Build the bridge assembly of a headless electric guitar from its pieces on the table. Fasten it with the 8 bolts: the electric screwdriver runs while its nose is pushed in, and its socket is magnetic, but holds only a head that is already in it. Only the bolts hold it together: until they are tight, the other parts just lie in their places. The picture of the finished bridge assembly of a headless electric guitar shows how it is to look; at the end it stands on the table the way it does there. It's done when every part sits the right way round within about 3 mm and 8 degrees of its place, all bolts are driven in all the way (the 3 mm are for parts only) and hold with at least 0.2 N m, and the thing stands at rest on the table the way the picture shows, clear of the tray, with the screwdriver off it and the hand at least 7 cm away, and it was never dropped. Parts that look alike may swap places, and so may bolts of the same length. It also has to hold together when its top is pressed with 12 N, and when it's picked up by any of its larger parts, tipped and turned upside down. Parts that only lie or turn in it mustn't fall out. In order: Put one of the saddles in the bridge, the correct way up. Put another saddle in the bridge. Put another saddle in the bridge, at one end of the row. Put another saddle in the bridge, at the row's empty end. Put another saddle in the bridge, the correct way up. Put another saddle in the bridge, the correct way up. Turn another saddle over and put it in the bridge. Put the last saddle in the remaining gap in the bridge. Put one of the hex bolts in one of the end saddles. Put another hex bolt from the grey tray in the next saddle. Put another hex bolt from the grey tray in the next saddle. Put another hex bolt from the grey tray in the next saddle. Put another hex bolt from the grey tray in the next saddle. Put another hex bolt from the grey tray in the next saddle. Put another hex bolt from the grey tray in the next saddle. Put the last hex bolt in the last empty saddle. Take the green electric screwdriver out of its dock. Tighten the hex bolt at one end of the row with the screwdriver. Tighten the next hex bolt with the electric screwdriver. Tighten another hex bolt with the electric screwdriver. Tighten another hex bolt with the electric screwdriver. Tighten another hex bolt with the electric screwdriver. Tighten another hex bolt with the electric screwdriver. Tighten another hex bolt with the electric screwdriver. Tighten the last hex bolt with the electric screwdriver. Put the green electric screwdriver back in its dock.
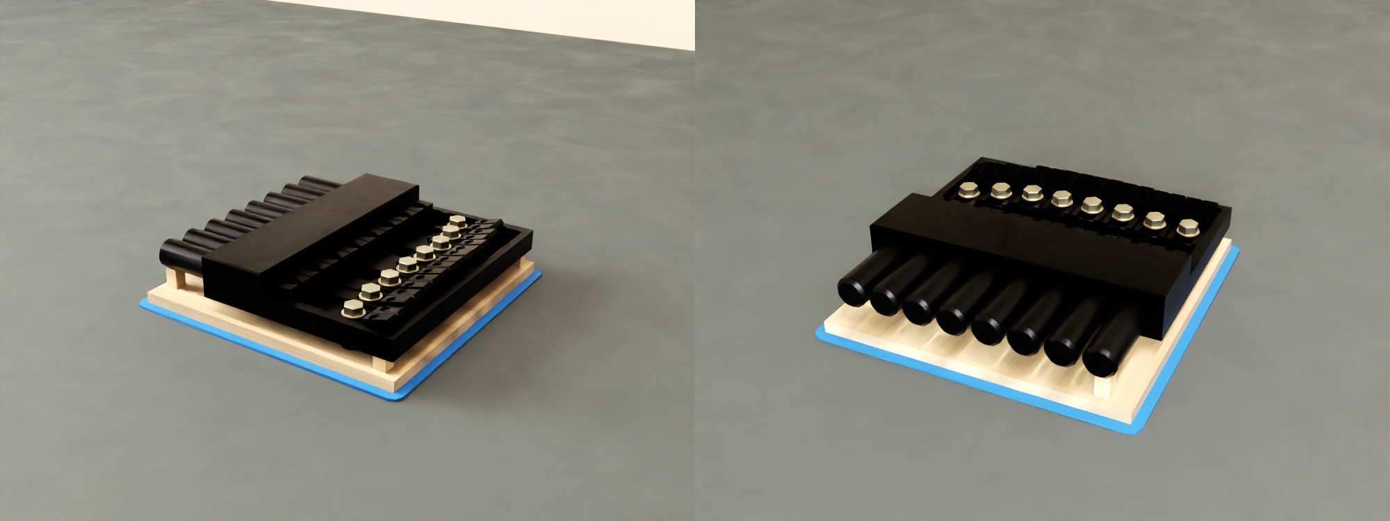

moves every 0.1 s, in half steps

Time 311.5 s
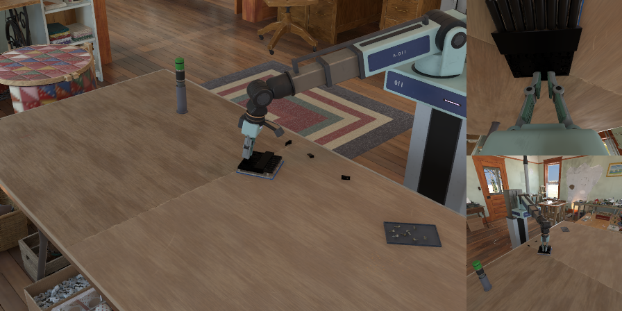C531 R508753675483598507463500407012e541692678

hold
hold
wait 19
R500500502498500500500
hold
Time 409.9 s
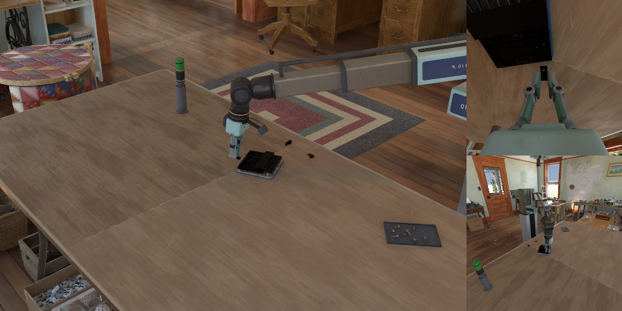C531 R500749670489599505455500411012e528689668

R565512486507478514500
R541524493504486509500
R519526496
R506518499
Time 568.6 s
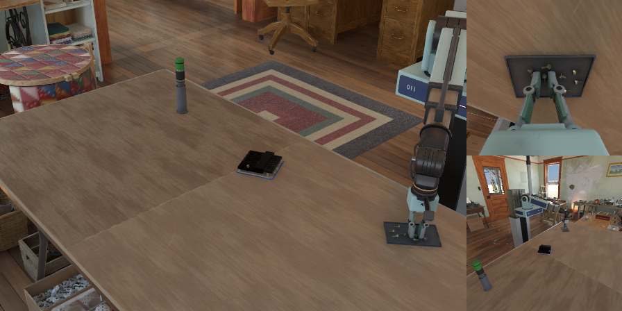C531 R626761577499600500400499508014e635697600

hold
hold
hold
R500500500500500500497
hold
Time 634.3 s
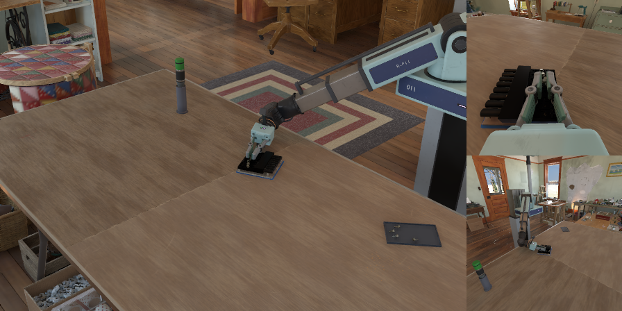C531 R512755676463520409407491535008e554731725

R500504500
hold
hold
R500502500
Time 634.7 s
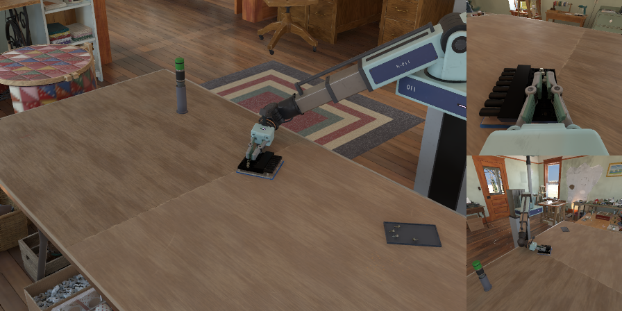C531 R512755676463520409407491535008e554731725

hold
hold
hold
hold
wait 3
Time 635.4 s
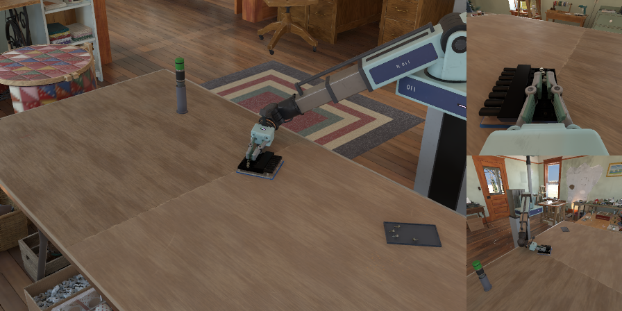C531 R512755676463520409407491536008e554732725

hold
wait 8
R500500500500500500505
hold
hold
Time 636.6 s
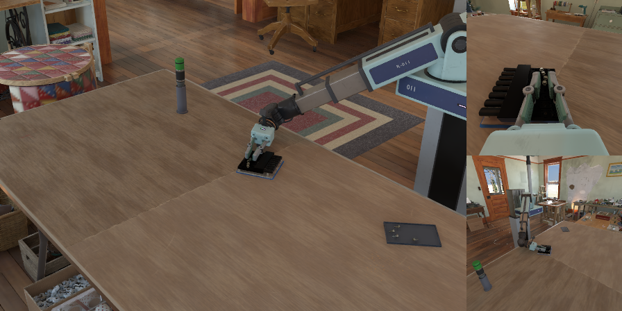C531 R512755676463520409407491536015e554732725

hold
hold
hold
hold
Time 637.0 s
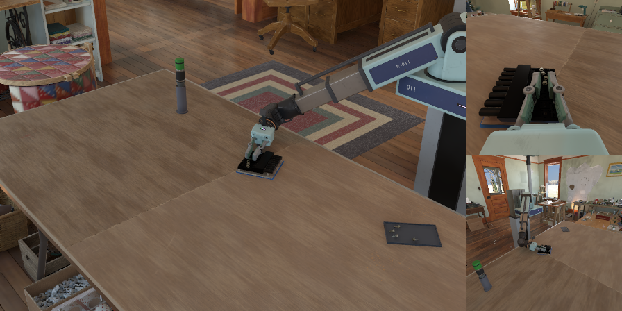C531 R512755676463520409407491536013e554732725

hold
hold
hold
hold
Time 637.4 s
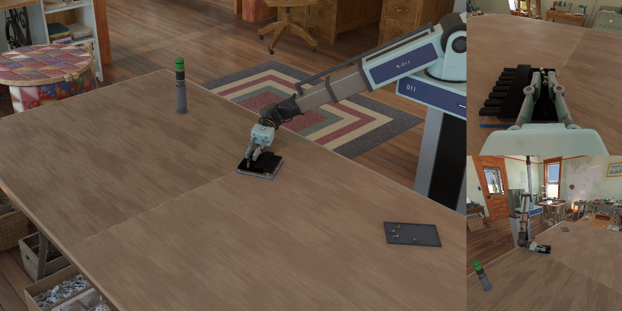C531 R512755676463520409407491536013e554732725

hold
hold
hold
hold
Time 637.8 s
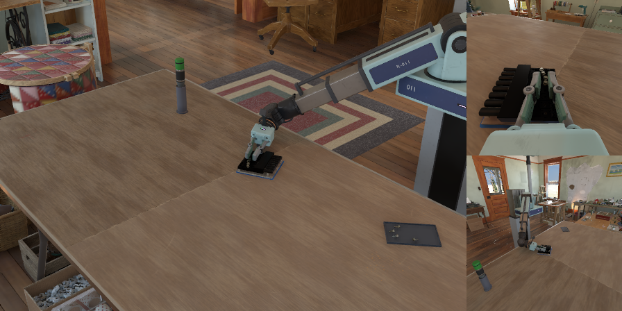C531 R512755676463520409407491536013e554732725

hold
hold
hold
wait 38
R500496500
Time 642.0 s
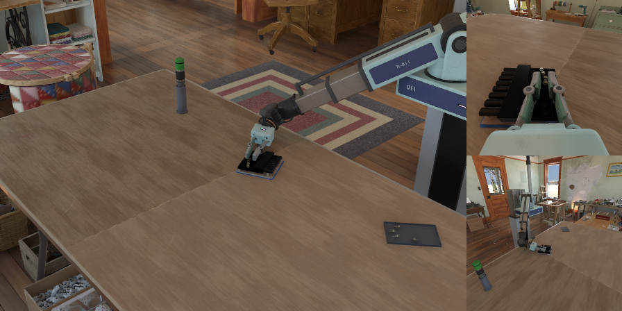C531 R512755676463520409407491536013e554732725

R502482498
R509468490503496503500
R532464468513488507500
R558466444522478511500
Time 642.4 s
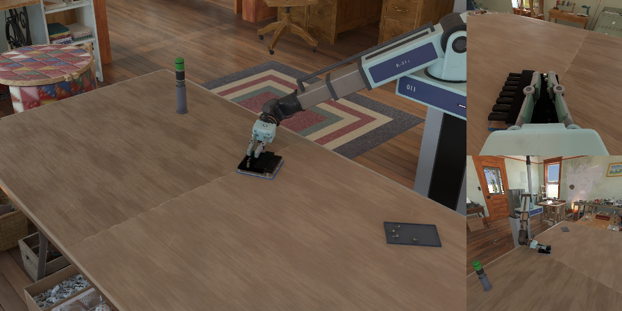C531 R515751673466523409406487531013e555727723

R579472422532470513500
R592478410535464516500
R598484405537462517500
R599488406537462519500
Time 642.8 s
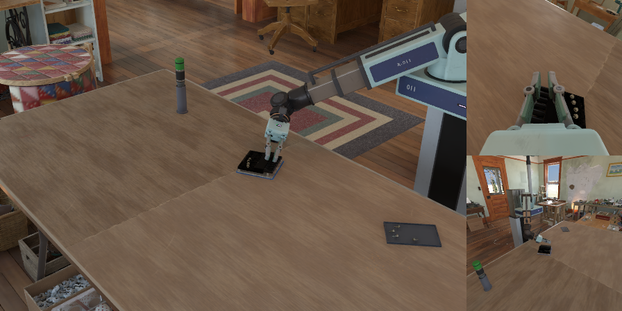C531 R530747658482539410404474508013e562715711

R599492406539462519500
R599492406539462517500
R600494404539462517500
R600494404537462517500
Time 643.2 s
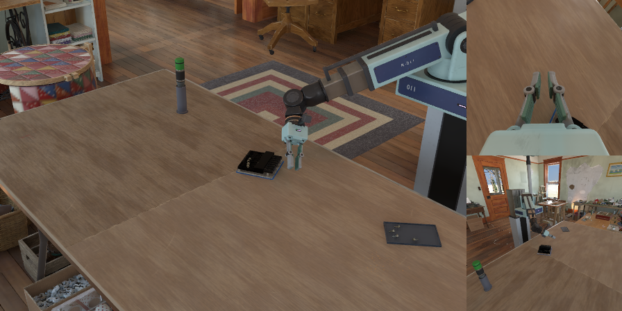C531 R547746642496558419408466480013e571704693

R598494403537462519500
R598496405537462517500
R596498405537464517500
R596500405537464517500
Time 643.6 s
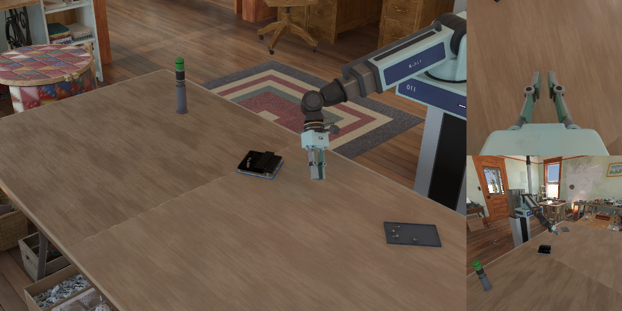C531 R564745625506575434419465452013e581695673

R596500405537464519500
R598502405537462519500
R598504405537464517500
R598508405535464516500
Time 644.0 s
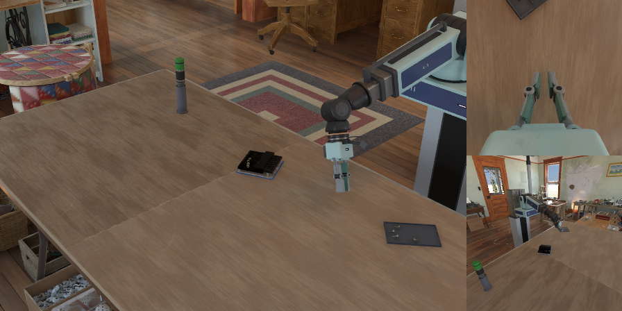C531 R578745611509587452434469432013e593689652

R596510403535464516500
R596512405535464516500
R596516405535464516500
R595518407535464516500
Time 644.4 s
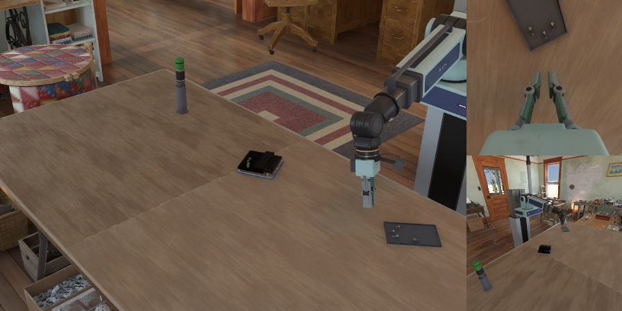C531 R596748593507597476455482412013e606687628

R595522409535466516500
R589528414534468514500
R576534427528472513500
R558540444521478509500
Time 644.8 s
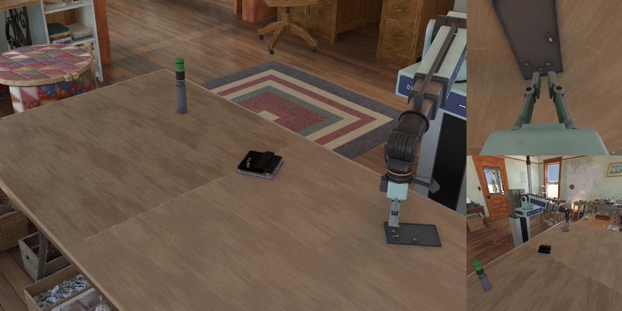C531 R611753578501600496473496404013e620689604

R537538465513486505500
R518534484
R507522495
hold
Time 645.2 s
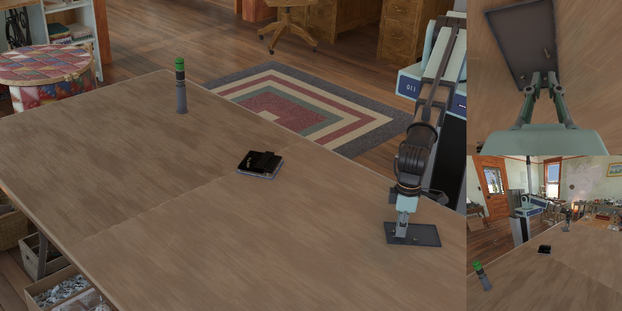C531 R614758575500600500478500403013e625694597

hold
hold
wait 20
R500506500500498502500
R500512498498498502500
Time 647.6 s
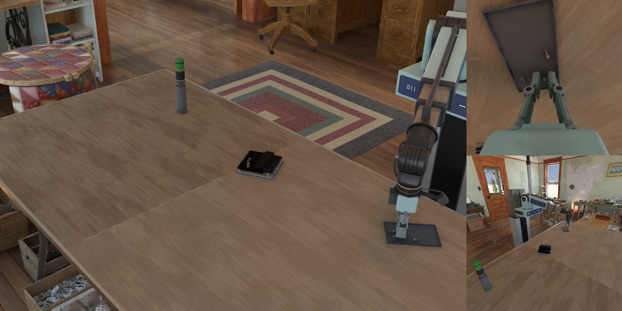C531 R614759575499600500478500402014e625695597

R500514498
R500514498
R500512500
hold
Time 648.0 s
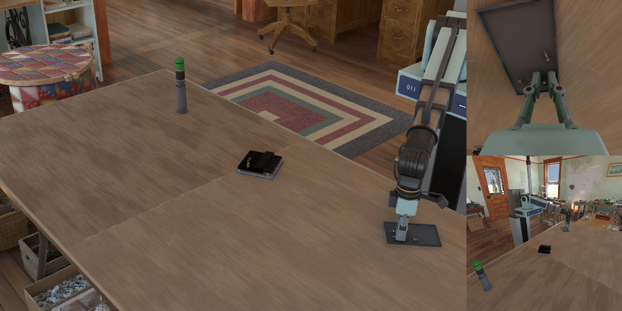C531 R614761575499600499478499402013e625697597

hold
R500502500
R500502500500500500494
hold
hold
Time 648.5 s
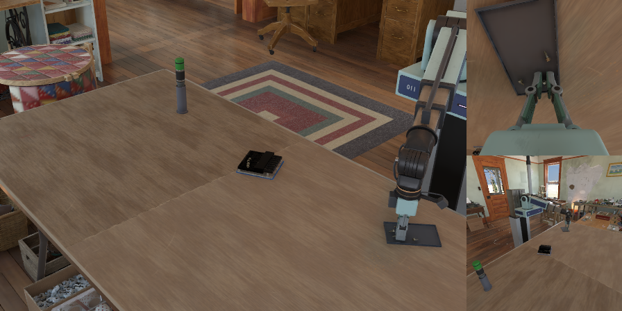C531 R614761575499600499478499402008e625697598

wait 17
R500500500
R498486500
R495472505498502500500
R479456522493508496500
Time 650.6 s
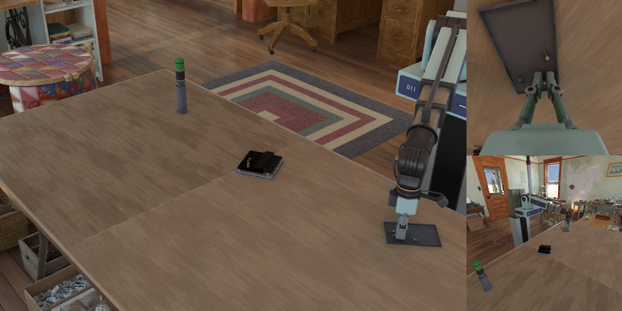C531 R614760575499600499478499402008e625695598

R460448542486516491500
R436450563476526486500
R421458576471532483500
R412468587468536480500
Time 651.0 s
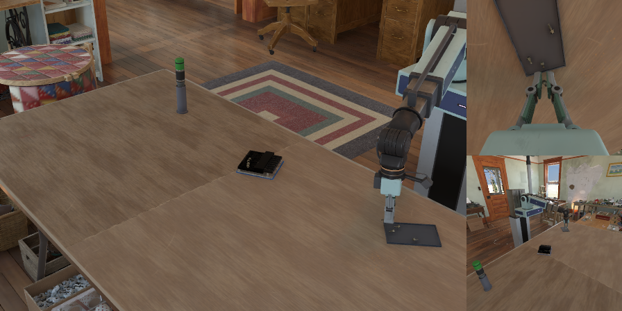C531 R605751584505599487466490407008e615689612

R408474588468538480500
R407478592468538480500
R407482592467538482500
R407484594467538482500
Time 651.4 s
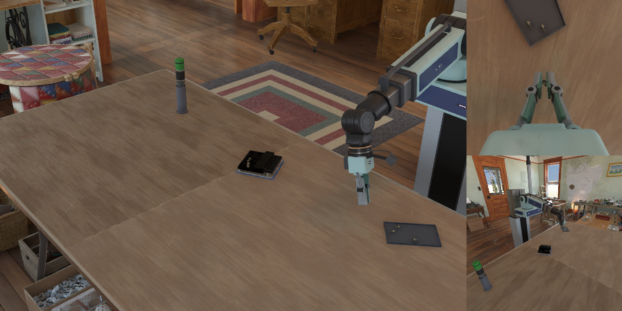C531 R589747600512593466444478420008e600688635

R407488594467538482500
R409490594468538480500
R409492594468538480500
R407494594468538480500
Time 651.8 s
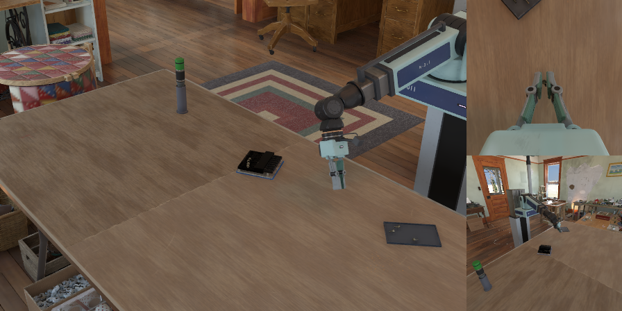C531 R574745616512583446425472440008e588691658

R406498596468538480500
R406500596468538480500
R409498594468538480500
R409498594468540480500
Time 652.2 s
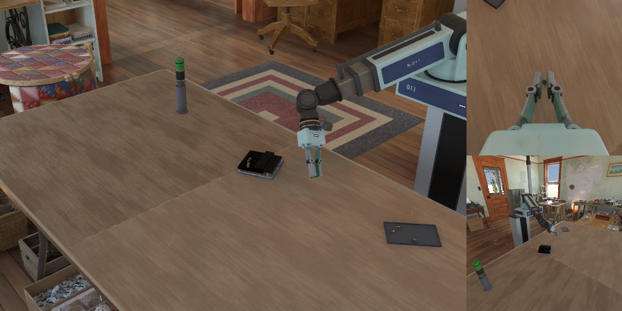C531 R558745632507570429411473464008e576697679

R409498594468540480500
R408500596468540480500
R406502597468538480500
R406502597468538480500
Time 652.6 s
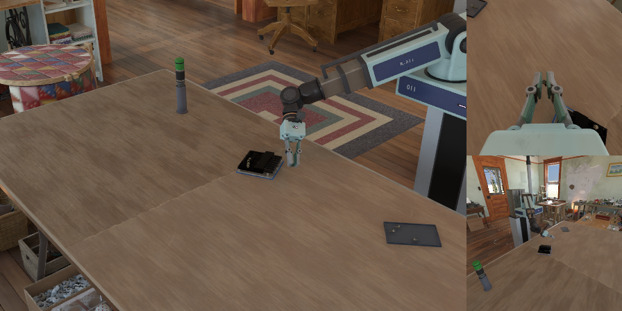C531 R542744648497554416403479491008e567705698

R406506597468538480500
R408508596466540480500
R409512594466540480500
R414514591468538480500
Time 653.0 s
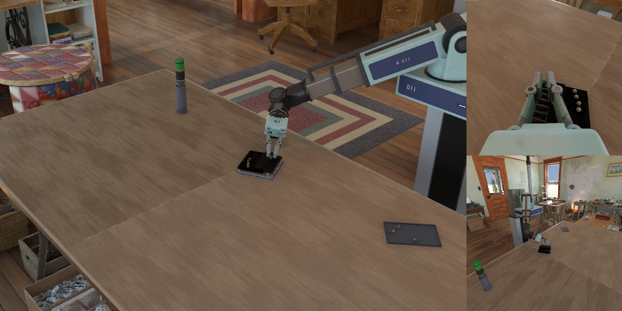C531 R528745663484540410401490513008e559714715

R421518585471534481500
R435524569476528486500
R451528552482522490500
R471530530
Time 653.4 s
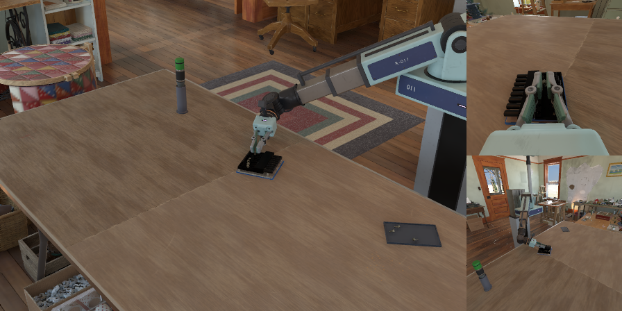C531 R516749677470527408405504532008e554723726

R487526513
R497518503
R500510500
hold
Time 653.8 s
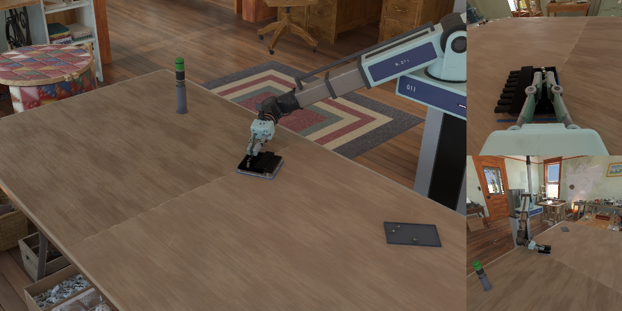C531 R513753679466524409407507536008e554727727

hold
hold
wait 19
R500502502498500500500
R500506502
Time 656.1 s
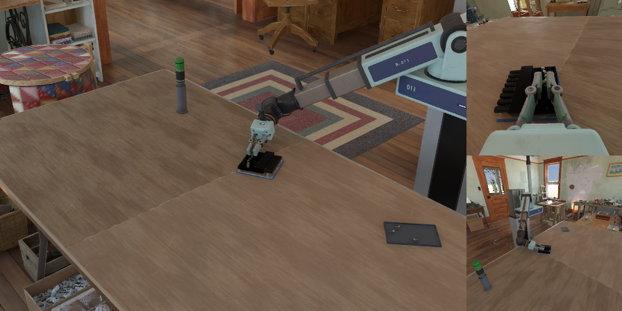C531 R513753679467524409407507536008e554727727

hold
R500506500
R500504500
hold
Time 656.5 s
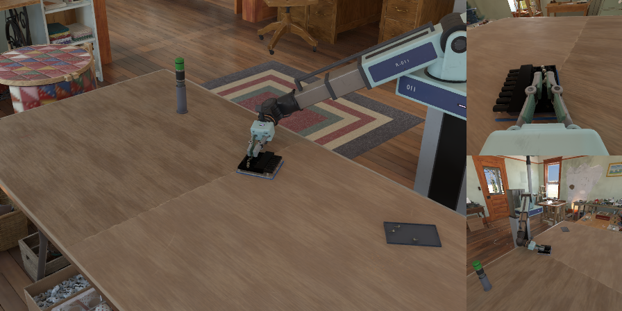C531 R513754679467524409407507536008e553729727

R498502500
R498502500
R500504500
hold
hold
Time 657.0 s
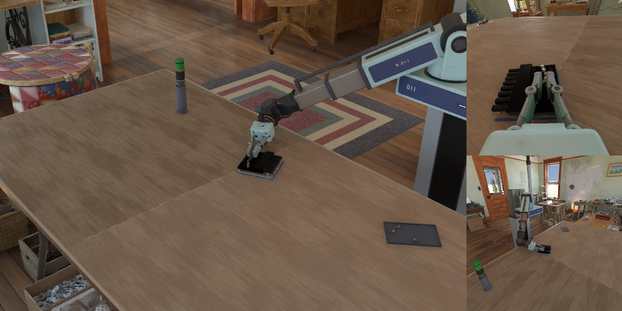C531 R513755679467524409407507536008e553729727

hold
hold
hold
hold
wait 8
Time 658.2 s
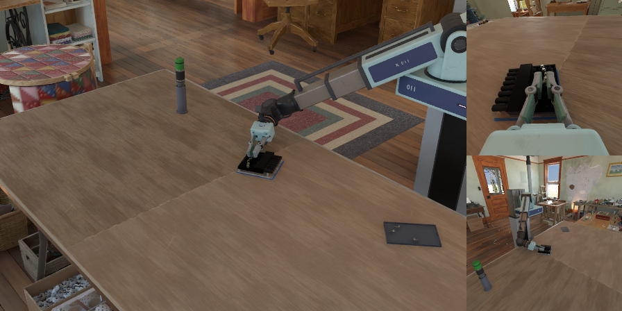C531 R513755679467524409407507536008e553729727

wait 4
R500500500500500500505
hold
hold
hold
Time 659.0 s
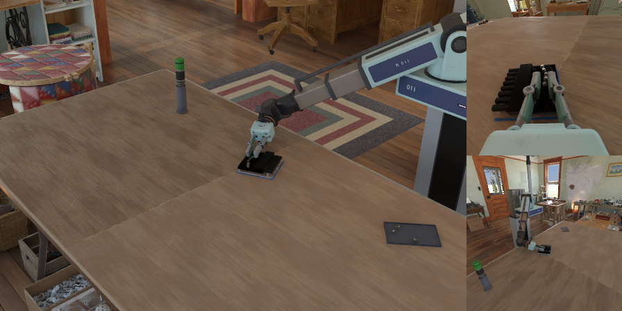C531 R513755679467524409407507536013e553729727

hold
hold
hold
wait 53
R500492500
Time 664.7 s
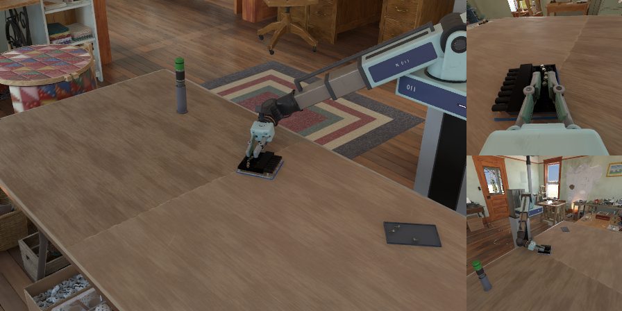C531 R513755679467524409407507536013e553729727

R502478498
R518466484504498499500
R542464460513494495500
R568468437522488493500
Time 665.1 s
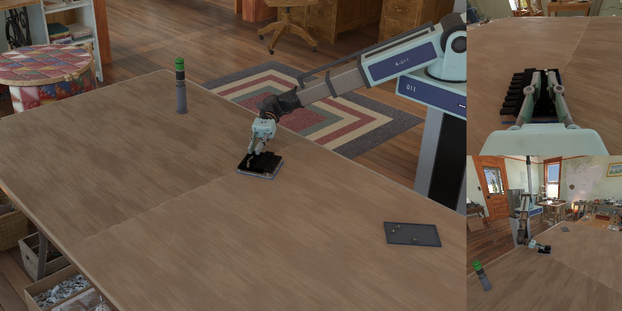C531 R515750677468526409407507535013e555724725

R586474421528486492500
R594480413530484493508
R599486408532484493500
R599490408532484493500
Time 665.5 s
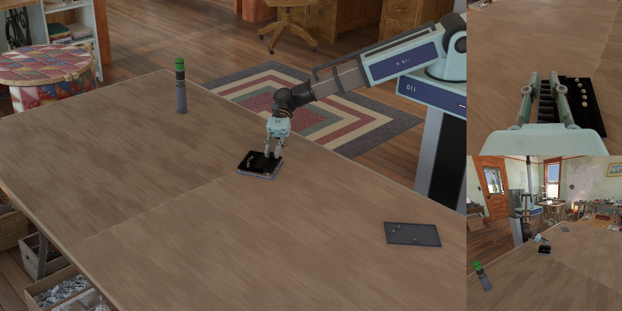C531 R531746663477543413404506528021e566712711

R599490408534484493500
R599492406534484493500
R599492406534484495500
R599494406534484495500
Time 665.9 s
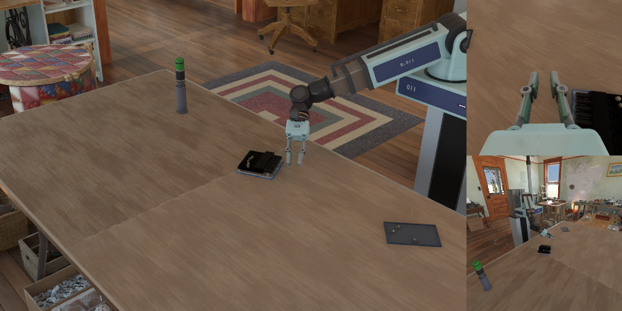C531 R547745647487561422402505520021e578701694

R599496406534484495500
R598498405533484497500
R597498407533484497500
R599500408531484497500
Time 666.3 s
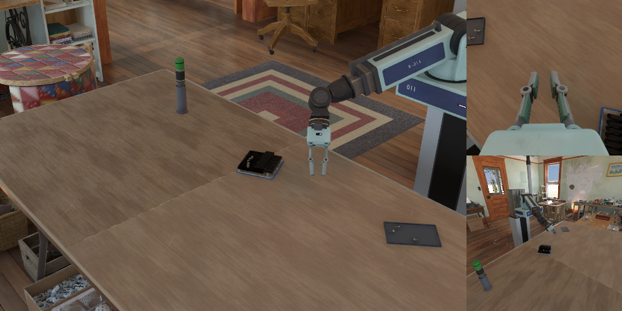C531 R564744630495576435401503511021e589693675

R597500407533484499500
R597502407533484499500
R597504407533484501500
R597506409533484501500
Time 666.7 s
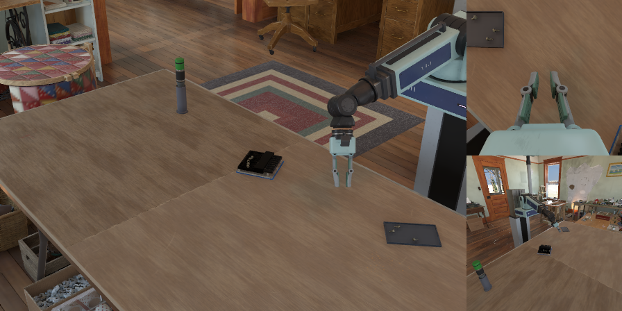C531 R581745614501587451400502503021e600688655

R599508410533484501500
R597510409533486501500
R597510407532486503500
R597514407532486503500
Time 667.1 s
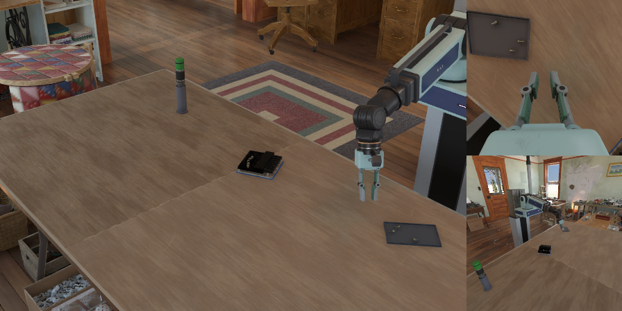C531 R597746599503595469400501494021e612686634

R597516409532486503500
R597522409532486503500
R594526411532486505500
R586532419528488504500
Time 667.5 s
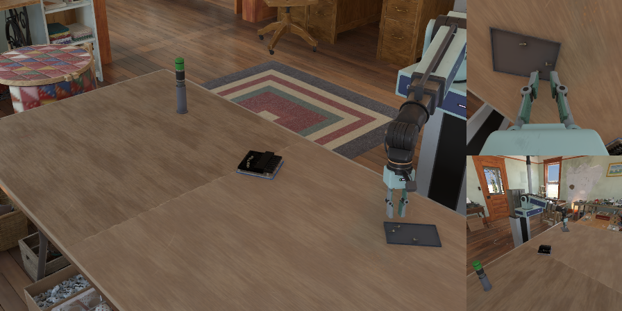C531 R614750583502599488401500486021e624687611

R570538434524490503500
R550540454516492502500
R529538474510496500500
R513528489504498501500
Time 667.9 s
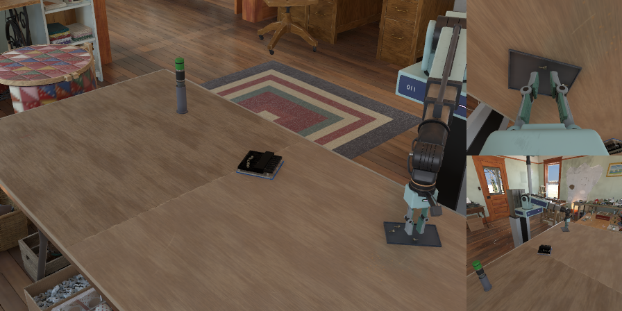C531 R623756574500600500402500481021e632693597

hold
hold
hold
hold
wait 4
